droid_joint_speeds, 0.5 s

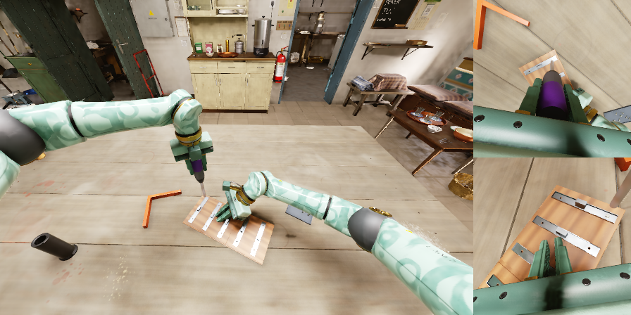R joints 59 15 -77 74 -104 67 -85, 439 71 784, -23 67 -70, 95 32 0, 10. L joints 102 31 -98 93 -118 101 -124, 518 139 959, 0 -1 -100, 43 -90 0, 33. Torso joints 302. Base. Camera 162 2 1343, 73 2 -68, 2 -100 0

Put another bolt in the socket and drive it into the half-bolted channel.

[0.10, 0.11, -0.02, 0.21, -0.07, 0.06, 0.16, 0.91, 0.08, -0.04, 0.03, 0.09, 0.03, 0.08, 0.09, 0.79, 0.001, 0.000, 0.000, 0.000]
